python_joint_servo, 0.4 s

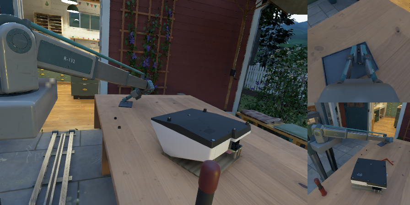R joints -46 75 244 245 54 -87 74, 540 771 789, -65 49 -58, 60 80 0, 11. Torso joints 668. Base. Camera 261 -583 1163, 35 90 -26, 94 -33 10
arm.servo_j([-0.802, 1.316, 0.244, 0.245, 0.946, -1.521, 1.296])
arm.gripper.move(0.011)
torso.move(0.668)
base.move(0.000, 0.000, 0.000)

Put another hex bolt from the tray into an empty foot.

arm.servo_j([-0.806, 1.311, 0.245, 0.246, 0.947, -1.515, 1.293])
